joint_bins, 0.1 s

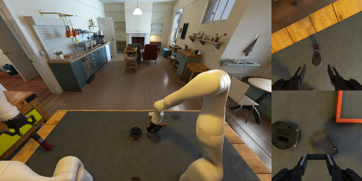R joints 20 24 -9 122 -1 32 -18, 370 -143 106, 1 9 -100, 16 -98 -9, 48. L joints -104 52 -93 85 52 95 132, 271 731 276, 0 0 -100, 91 -42 0, 57. Camera -72 0 843, 82 0 -58, 0 -100 0

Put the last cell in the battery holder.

142 133 132 119 128 133 111 114 128 128 128 128 128 128 128 169
